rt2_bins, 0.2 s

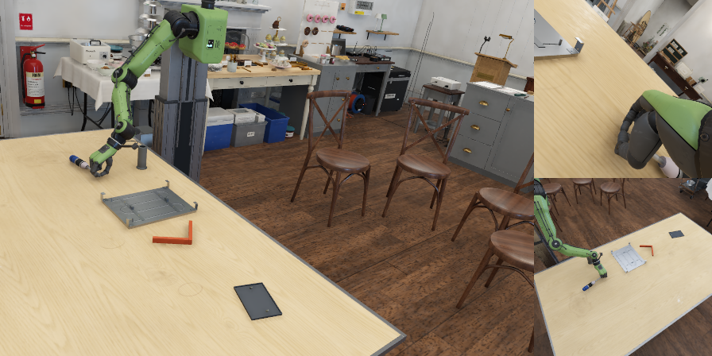R 284 -604 767, -9 -8 -99, 20 -98 6, 0, tips 18 39 106, 20 51 107, 6 44 64, -10 42 58. Base. Camera 2031 -1304 1657, -67 63 -40, 63 76 15

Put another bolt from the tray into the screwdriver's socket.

0 128 127 128 130 117 128 255 128 128 128 128 128 128 128 128 128 128 128 128 128 128 128
